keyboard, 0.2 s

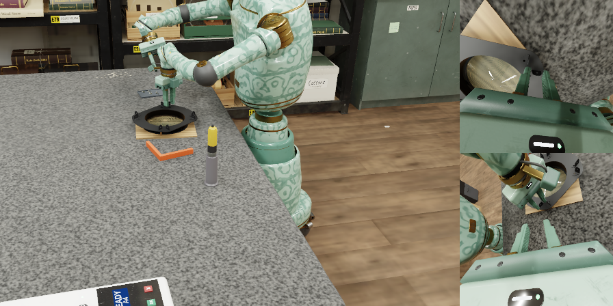R -267 808 2265, 37 67 -64, -93 25 -27, 30. L -219 919 2149, 0 100 1, 66 -1 75, 24. Base. Camera 975, 2 47 88, 100 -4 0

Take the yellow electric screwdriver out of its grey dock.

L> d1 r2 z8
